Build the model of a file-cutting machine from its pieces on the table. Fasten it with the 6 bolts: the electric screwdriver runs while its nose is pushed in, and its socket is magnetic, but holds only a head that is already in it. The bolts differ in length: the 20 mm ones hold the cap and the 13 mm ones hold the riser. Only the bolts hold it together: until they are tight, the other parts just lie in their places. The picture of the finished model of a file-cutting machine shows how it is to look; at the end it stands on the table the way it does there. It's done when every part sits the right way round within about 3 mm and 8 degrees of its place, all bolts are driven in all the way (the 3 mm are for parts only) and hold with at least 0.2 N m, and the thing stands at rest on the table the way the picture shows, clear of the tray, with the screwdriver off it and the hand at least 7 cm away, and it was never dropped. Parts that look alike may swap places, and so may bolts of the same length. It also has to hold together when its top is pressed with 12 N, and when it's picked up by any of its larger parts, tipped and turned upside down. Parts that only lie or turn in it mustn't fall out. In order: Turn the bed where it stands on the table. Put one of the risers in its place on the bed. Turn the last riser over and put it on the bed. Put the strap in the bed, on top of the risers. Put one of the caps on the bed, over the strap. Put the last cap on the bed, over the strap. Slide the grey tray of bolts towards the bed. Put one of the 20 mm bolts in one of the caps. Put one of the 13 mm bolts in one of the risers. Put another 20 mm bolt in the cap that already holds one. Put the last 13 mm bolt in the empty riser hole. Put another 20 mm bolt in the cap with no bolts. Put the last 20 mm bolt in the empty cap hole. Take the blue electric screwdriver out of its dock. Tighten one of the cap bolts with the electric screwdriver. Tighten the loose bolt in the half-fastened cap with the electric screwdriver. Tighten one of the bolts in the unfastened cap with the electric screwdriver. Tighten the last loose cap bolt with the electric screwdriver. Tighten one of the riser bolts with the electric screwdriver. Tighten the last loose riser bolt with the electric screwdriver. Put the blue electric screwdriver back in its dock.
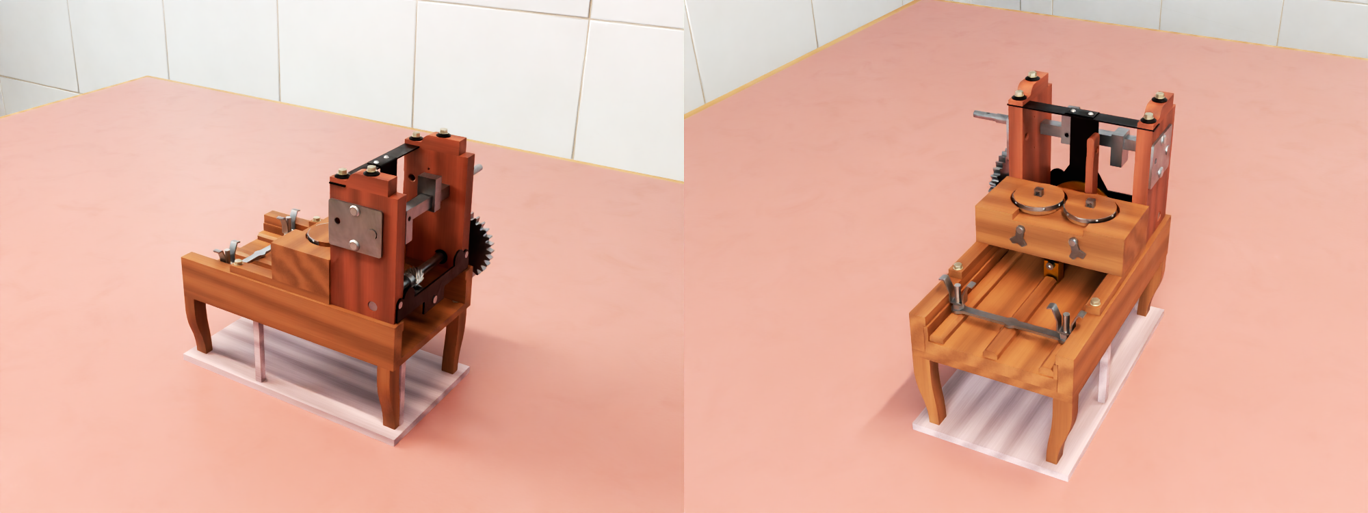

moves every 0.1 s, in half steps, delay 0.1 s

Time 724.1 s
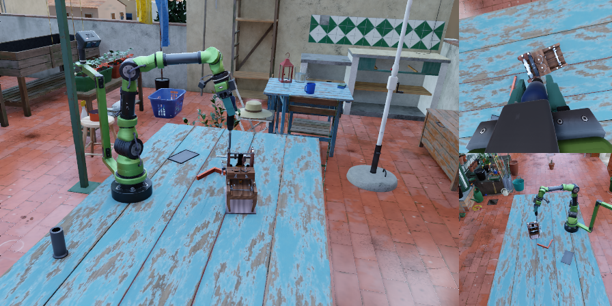C524 R507613598537593493482500402039e409573594

R501506502
R500504500
R499502498
R499502498498500501500
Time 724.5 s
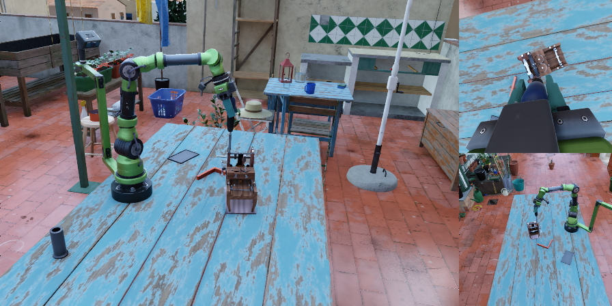C524 R507614599537593493482500402039e409573594

hold
R498504501
hold
hold
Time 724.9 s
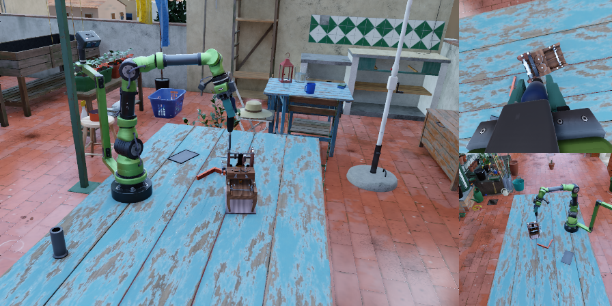C524 R507614598537593492482499402039e409573594

R500506500
R500508500
R500508500
R499508498
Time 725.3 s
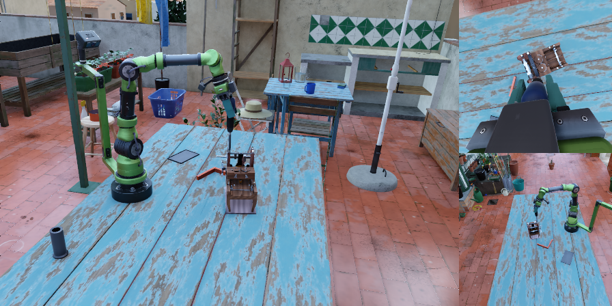C524 R507615598537593492482499402039e409573594

hold
hold
hold
hold
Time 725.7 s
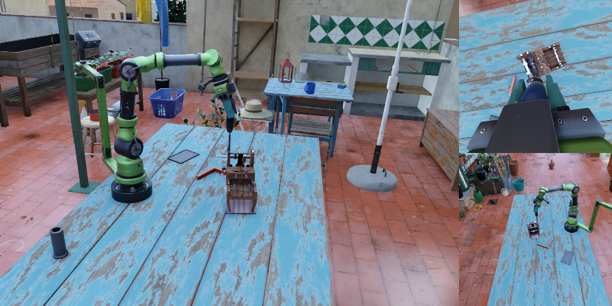C524 R507615598536593493482499402039e409573594

hold
hold
hold
hold
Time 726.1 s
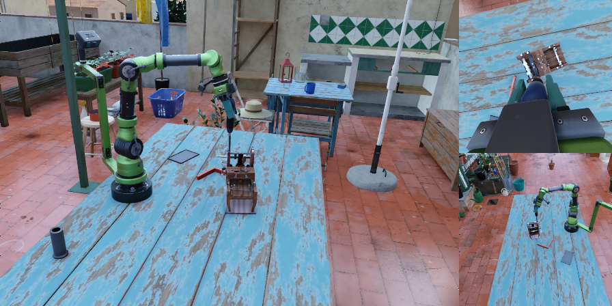C524 R507615598537593493482499402039e409573594

hold
hold
hold
hold
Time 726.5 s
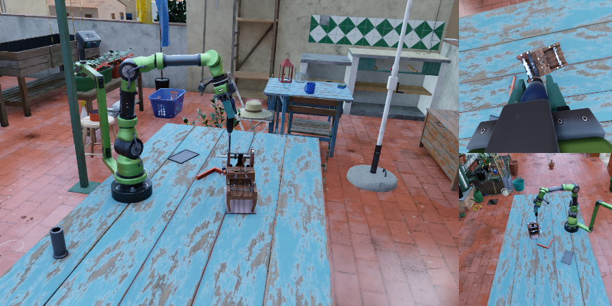C524 R507615598537593493482499402039e409573594

hold
hold
hold
hold
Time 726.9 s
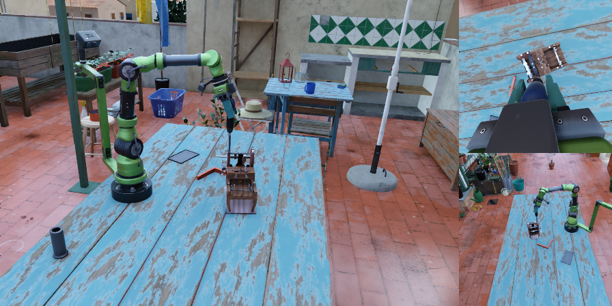C524 R507615598537593493482499402039e409573594

hold
hold
hold
hold
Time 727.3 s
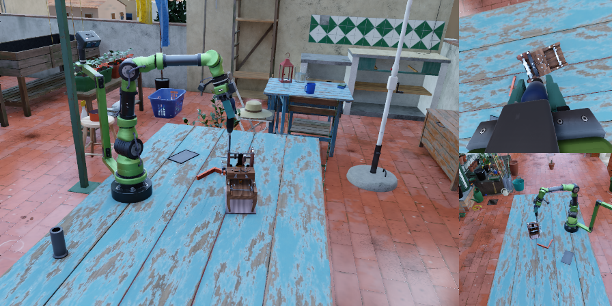C524 R507615598537593493482499402039e409573594

hold
hold
hold
hold
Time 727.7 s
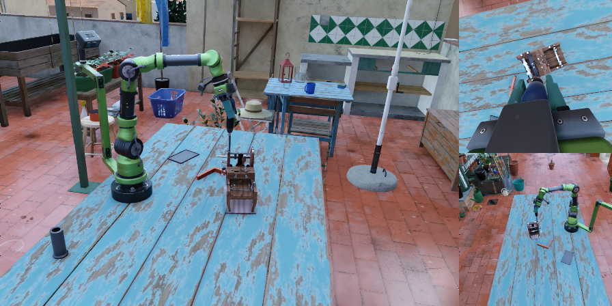C524 R507615598537593493482499402039e409573594

hold
hold
hold
hold
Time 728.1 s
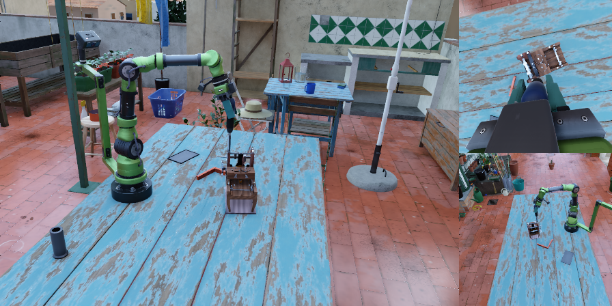C524 R507615598537593493482499402039e409573594

hold
hold
hold
hold
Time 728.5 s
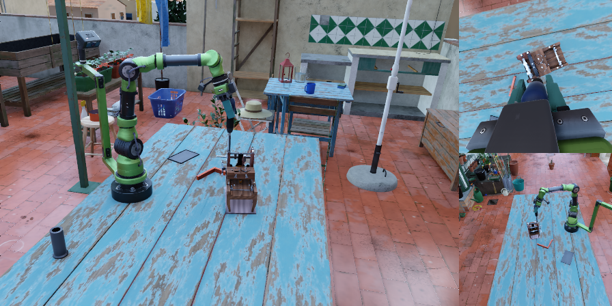C524 R507615598537593493482499402039e409573594

hold
hold
hold
hold
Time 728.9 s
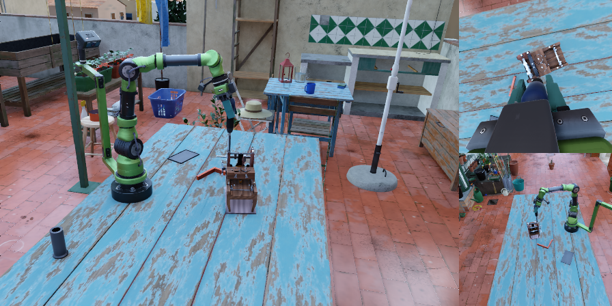C524 R507615598537593493482499402039e409573594

hold
hold
hold
hold
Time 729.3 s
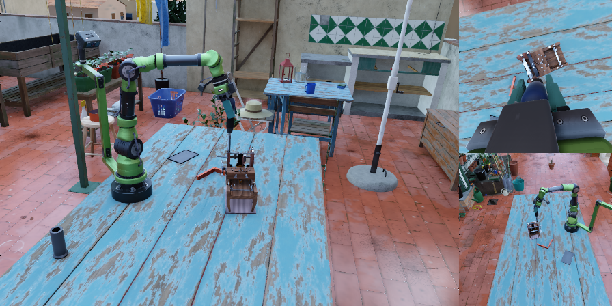C524 R507615598537593493482499402039e409573594

hold
hold
hold
hold
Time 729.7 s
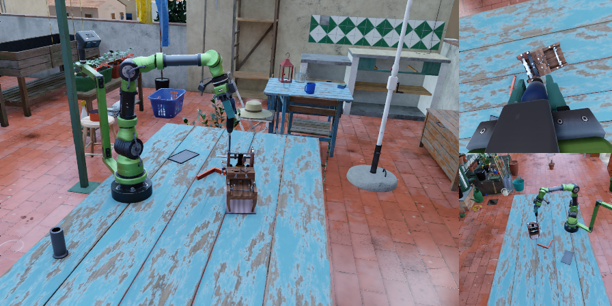C524 R507615598537593493482499402039e409573594

hold
hold
hold
hold
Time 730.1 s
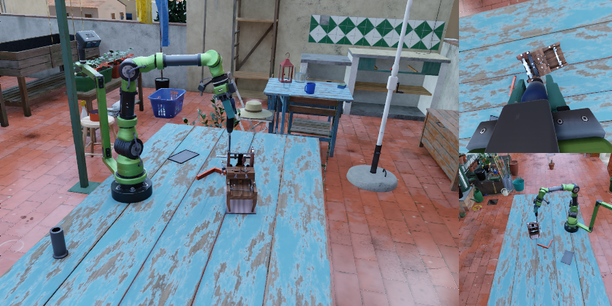C524 R507615598537593493482499402039e409573594

hold
hold
hold
hold
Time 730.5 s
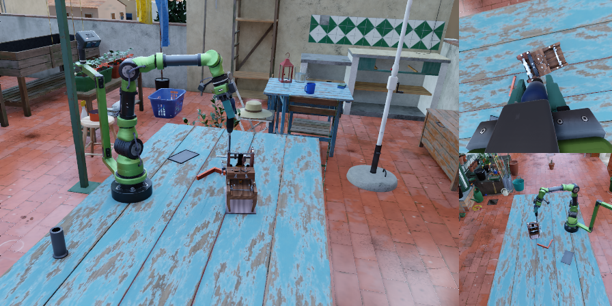C524 R507615598537593493482499402039e409573594

hold
hold
R500506500
R500508500
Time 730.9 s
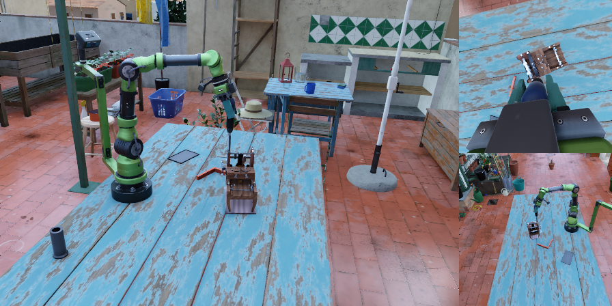C524 R507615598537593493482499402039e409573594

R502508499
R502508499
R500510500
hold
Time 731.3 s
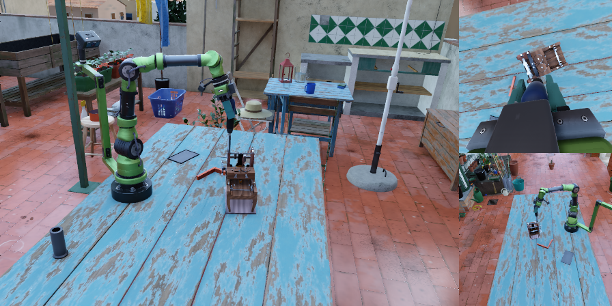C524 R507616598537593493482499402039e409573594

hold
R502510499
R502512499
hold
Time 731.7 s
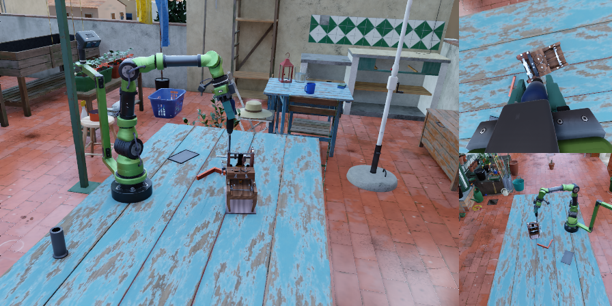C524 R507616598537593493482499402039e409573594

hold
R500512500
hold
hold
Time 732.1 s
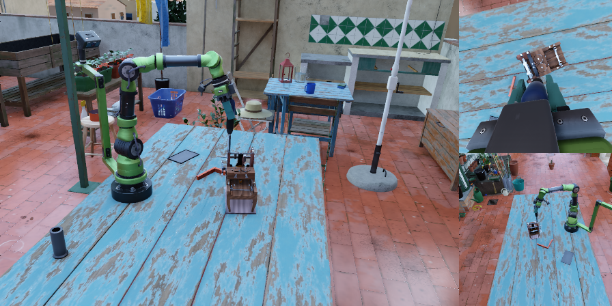C524 R507616598537593493482499402039e409573594

hold
hold
R502512499
hold
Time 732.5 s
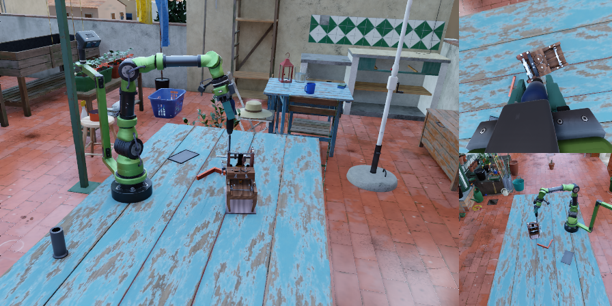C524 R507616598537593493482499402039e409573594

hold
R500512500
hold
hold
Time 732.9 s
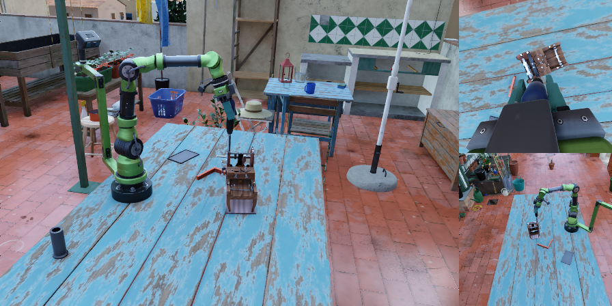C524 R507617598537593493482499402039e409573594

R502512499
hold
hold
R500512500
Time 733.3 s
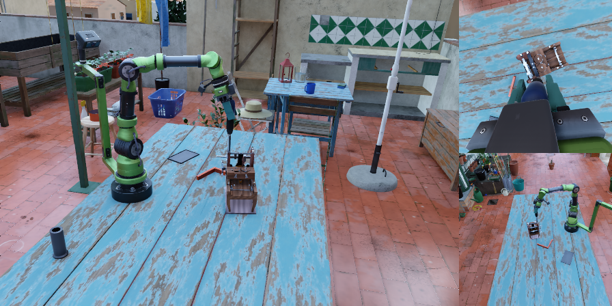C524 R507617598537593493482499402039e409573594

hold
hold
hold
hold
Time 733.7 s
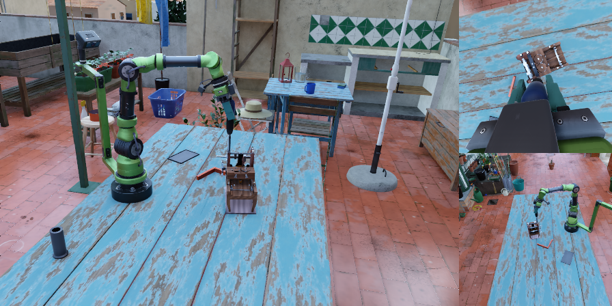C524 R507617598537593493482499402039e409573593

hold
hold
hold
hold
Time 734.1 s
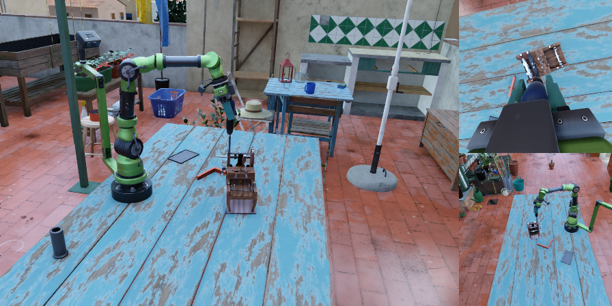C524 R507617598537593493482499402039e409573593

hold
hold
R502510499
R502512499
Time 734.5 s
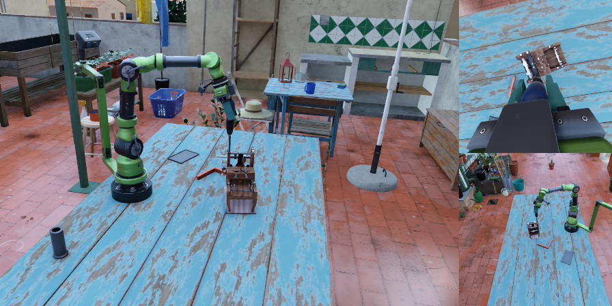C524 R507617598537593492482499402039e409573593

hold
hold
hold
R500510500
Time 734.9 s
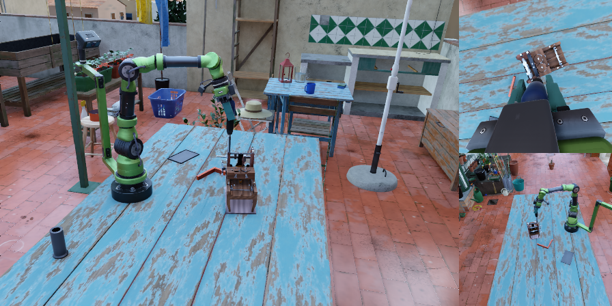C524 R507617598537593493482499402039e409573594

hold
hold
R502510499
hold
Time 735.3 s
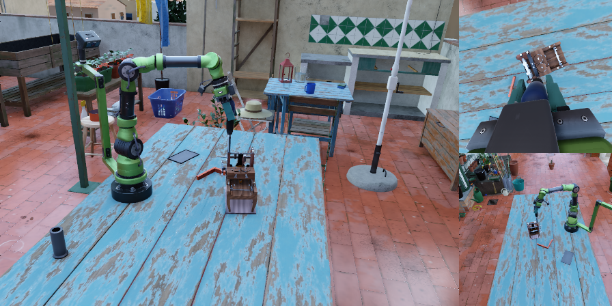C524 R507617598537593493482499402039e409573593

R500512500
hold
hold
hold
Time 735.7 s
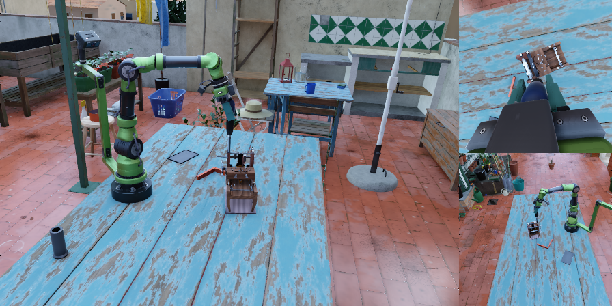C524 R507617598537593492482499402039e409573593

hold
hold
hold
hold
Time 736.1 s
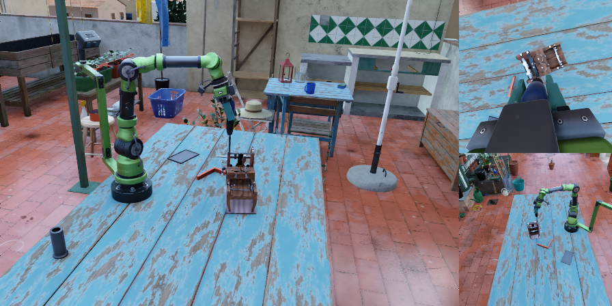C524 R507618598537593493482499402039e408573593

hold
hold
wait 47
R502504499
R500486500500500500500
